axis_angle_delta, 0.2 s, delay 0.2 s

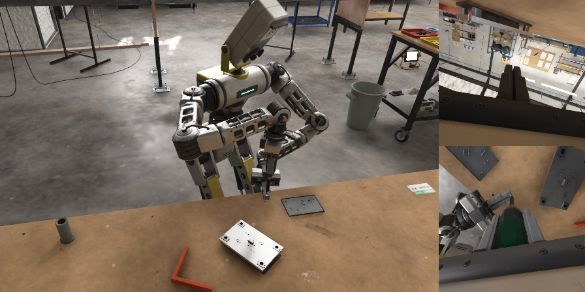R 402 -161 239, 1 0 -100, 53 -85 0, 35. L 393 -153 90, 70 -70 -11, 70 71 0, 2. Base. Camera 944 -883 925, -62 55 -57, 65 76 2

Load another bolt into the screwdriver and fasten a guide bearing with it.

right position: -0.2 0.2 -1.2; rotation: 0.66 0.75 0.02 0.1; gripper: 2.5
left position: 0.0 0.0 0.0; gripper: 0.0
base: 0.0 0.0 0.0
